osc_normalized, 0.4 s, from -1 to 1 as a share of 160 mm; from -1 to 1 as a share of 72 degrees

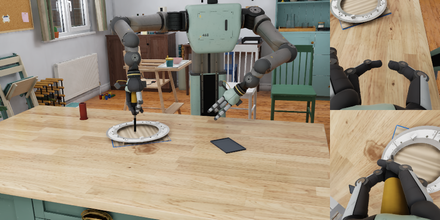R 629 -456 154, 26 3 -96, -84 -49 -24, 21, tips 0 -2 143, 23 -8 141, 0 36 147, -23 -5 144. L 501 -75 93, -25 -69 -68, -93 37 -3, 12, tips 0 16 129, 23 -102 129, 0 -14 130, -23 -102 129. Base. Camera 2224 -414 622, -96 5 -28, 6 100 -4

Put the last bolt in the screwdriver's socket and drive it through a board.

[0.031, -0.055, -0.013, -0.017, -0.004, 0.013, 0.91, 0.000, 0.000, 0.000, 0.000, 0.000, 0.000, 0.000, 0.000, 0.000, 0.000, 0.000, 0.000, 0.000, 0.000, 0.000, 0.000, 0.000, 0.000, 0.80, 0.000, 0.000, 0.000, 0.000, 0.000, 0.000, 0.000, 0.000, 0.000, 0.000, 0.000, 0.000, 0.000, 0.000, 0.000]
